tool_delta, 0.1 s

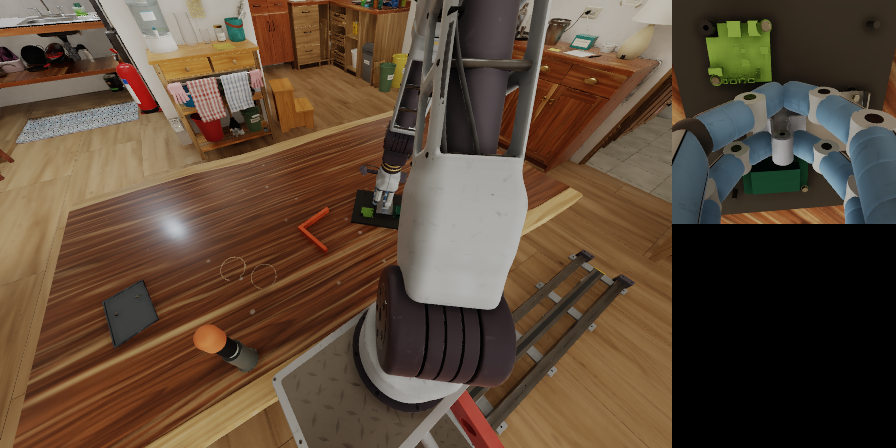R 156 546 564, -4 99 9, 18 -9 98, 0, tips 18 -5 146, 18 5 146, -18 10 147, -18 -14 147. Base. Head -34 50. Camera 1356, 0 77 64, 100 0 0

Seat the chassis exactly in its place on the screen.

R500501500500500500500t500510495i500485492m500482491r500518493
